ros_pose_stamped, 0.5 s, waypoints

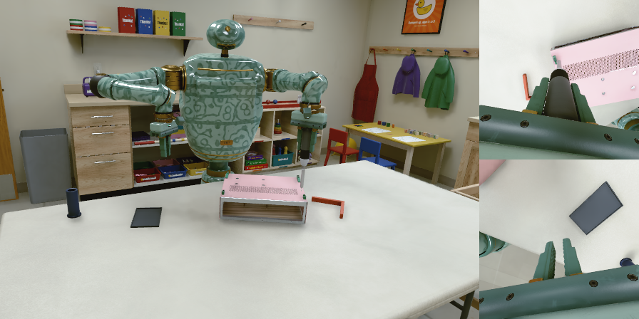R 400 -297 217, 1 3 -100, 77 -64 -1, 14. L 630 160 286, 0 -1 -100, -71 -70 0, 33. Base. Camera 1702 -395 600, -92 27 -30, 27 96 4
right_pose: {position: {x: 0.4004, y: -0.2969, z: 0.2166}, orientation: {x: -0.904, y: -0.426, z: -0.011, w: 0.011}}
right_gripper: {position: 0.0140}
left_pose: {position: {x: 0.6296, y: 0.1596, z: 0.2860}, orientation: {x: 0.923, y: -0.385, z: 0.003, w: 0.002}}
left_gripper: {position: 0.0328}
base: {forward: 0.0000, left: 0.0000, turn_left: 0.000}

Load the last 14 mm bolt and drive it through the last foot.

right_pose: {position: {x: 0.4002, y: -0.2994, z: 0.2174}, orientation: {x: -0.905, y: -0.426, z: -0.002, w: 0.001}}
left_pose: {position: {x: 0.6369, y: 0.1674, z: 0.2812}, orientation: {x: 0.923, y: -0.385, z: 0.007, w: -0.001}}
left_gripper: {position: 0.0001}
